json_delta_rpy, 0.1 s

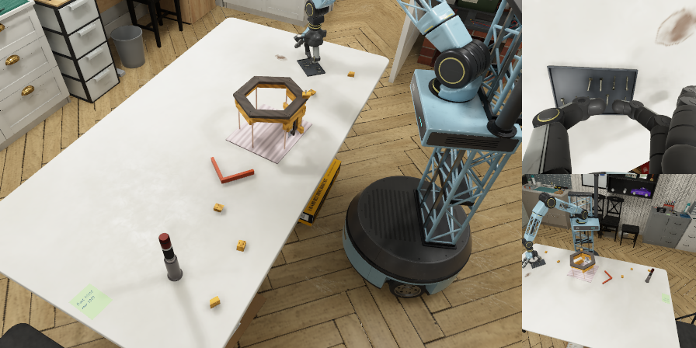R 570 -545 27, 2 -5 -100, 43 -90 5, 9, tips 0 -17 158, 30 121 160, 0 15 160, -30 125 157. Base. Camera 581 1306 1154, 9 -67 -73, -99 -13 0

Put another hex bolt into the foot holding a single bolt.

{"arm": {"position": {"x": -0.1, "y": 0.4, "z": -3.2}}}
